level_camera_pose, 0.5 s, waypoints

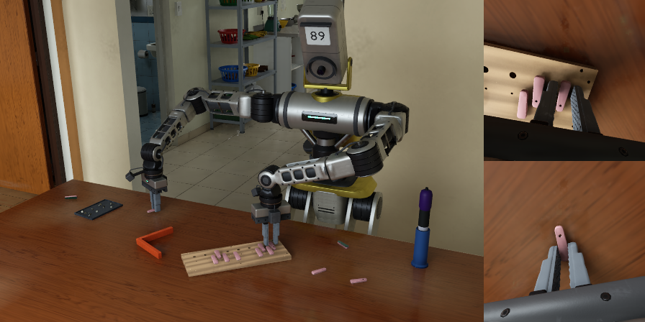R -326 812 1844, 0 100 0, -57 0 82, 12. L 72 797 1541, 0 100 0, 96 1 28, 20. Base. Camera 829, -1 33 94, 100 2 0
R418703711500600500443500582012 L518699635500600500596501528020 B500500500

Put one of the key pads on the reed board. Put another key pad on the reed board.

R424694698500600500430500571010 L524684627500600500589500546036
